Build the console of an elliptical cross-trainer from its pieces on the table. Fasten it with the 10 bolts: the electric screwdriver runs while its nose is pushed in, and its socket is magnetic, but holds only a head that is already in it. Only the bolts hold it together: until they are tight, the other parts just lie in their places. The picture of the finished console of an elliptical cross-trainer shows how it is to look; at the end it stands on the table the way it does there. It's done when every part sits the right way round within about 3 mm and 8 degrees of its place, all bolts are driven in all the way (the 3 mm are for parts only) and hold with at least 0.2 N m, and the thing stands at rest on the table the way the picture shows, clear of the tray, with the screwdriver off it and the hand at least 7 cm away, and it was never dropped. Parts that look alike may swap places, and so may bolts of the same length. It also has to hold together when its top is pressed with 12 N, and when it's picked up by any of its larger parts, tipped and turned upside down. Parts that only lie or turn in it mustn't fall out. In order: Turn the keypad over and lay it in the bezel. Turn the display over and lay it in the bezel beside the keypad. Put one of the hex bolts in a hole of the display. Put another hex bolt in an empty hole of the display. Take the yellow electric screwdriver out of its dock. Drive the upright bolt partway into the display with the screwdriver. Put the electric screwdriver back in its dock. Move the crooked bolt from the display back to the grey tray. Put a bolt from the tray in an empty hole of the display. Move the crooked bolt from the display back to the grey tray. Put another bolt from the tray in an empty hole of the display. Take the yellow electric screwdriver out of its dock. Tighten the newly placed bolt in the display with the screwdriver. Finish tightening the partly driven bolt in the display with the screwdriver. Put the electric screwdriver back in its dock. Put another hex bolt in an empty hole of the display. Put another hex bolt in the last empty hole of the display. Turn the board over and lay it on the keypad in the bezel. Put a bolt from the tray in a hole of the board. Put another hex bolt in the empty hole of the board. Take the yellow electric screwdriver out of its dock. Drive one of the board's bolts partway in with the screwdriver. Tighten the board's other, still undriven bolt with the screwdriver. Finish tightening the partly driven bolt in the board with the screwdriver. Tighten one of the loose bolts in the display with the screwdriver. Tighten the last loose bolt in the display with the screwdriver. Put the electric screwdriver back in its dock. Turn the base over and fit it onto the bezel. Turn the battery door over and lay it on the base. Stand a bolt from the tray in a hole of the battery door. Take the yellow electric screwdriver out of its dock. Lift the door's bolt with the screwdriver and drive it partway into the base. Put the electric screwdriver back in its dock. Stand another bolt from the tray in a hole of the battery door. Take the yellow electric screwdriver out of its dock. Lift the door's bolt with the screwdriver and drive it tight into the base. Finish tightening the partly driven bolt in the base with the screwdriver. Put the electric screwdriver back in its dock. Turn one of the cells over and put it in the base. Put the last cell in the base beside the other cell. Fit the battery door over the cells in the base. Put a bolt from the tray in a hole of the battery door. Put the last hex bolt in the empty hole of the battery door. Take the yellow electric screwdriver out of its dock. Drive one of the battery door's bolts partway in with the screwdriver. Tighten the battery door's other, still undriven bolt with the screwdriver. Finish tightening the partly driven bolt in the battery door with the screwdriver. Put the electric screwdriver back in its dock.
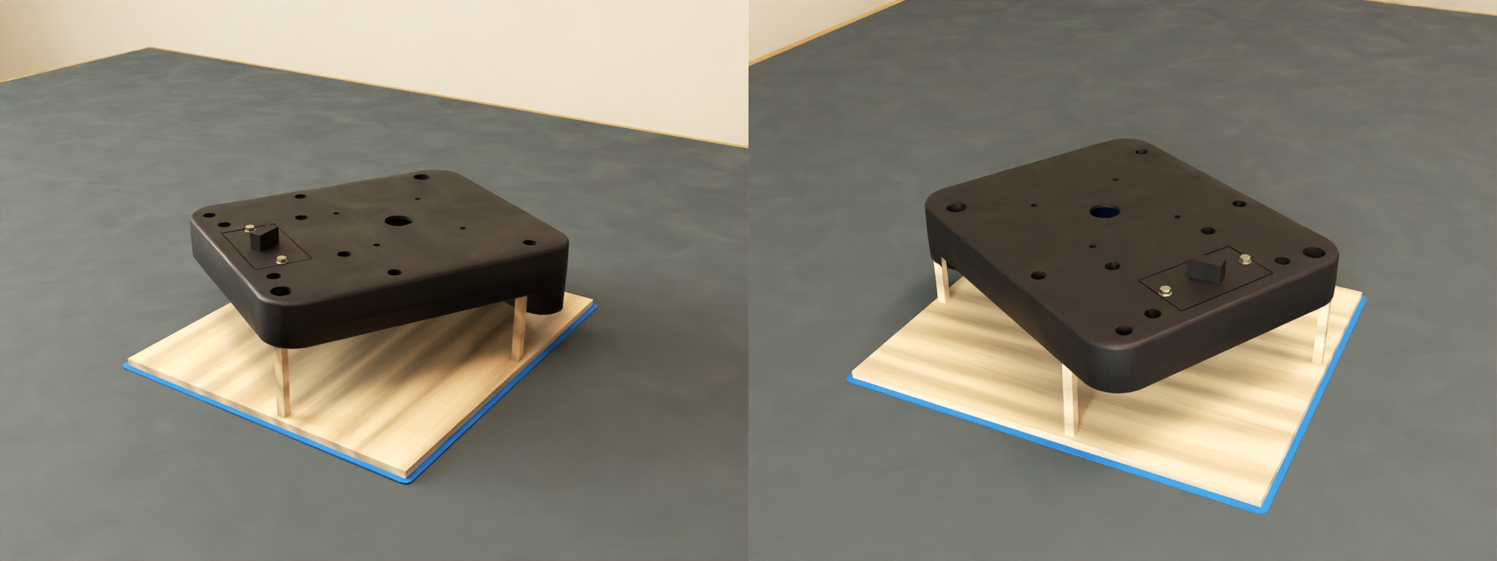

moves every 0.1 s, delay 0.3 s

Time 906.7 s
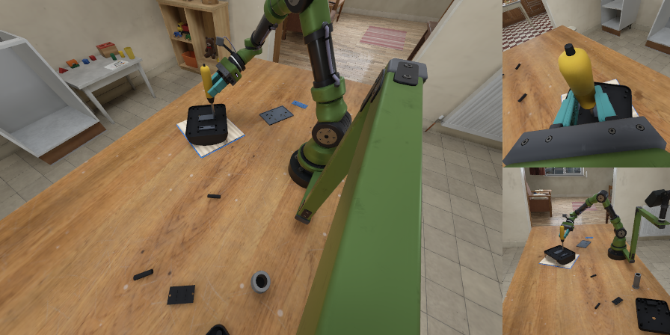C554 R456585401425552459452499588033e524510366

hold
hold
hold
R501504499
